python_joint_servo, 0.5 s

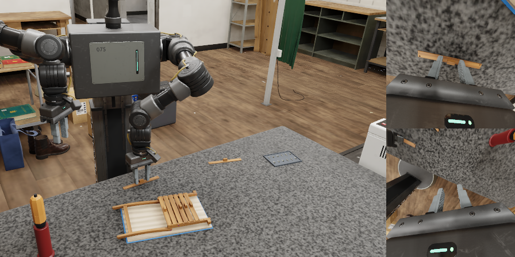R joints 121 35 -114 122 -72 19 -59, 451 -242 272, -1 0 -100, 81 -59 0, 32. L joints 91 -3 -126 106 -55 -9 31, 394 33 19, 0 0 -100, 26 -97 0, 38. Torso joints 727. Base. Camera 1549 -213 829, -84 33 -44, 34 94 5
right.servo_j([2.118, 0.608, -1.989, 2.135, -1.257, 0.333, -1.028])
right.gripper.move(0.032)
left.servo_j([1.583, -0.051, -2.191, 1.851, -0.969, -0.151, 0.543])
left.gripper.move(0.038)
torso.move(0.727)
base.move(0.000, 0.000, 0.000)

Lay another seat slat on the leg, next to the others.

left.servo_j([1.583, -0.052, -2.191, 1.850, -0.969, -0.150, 0.542])
left.gripper.move(0.000)
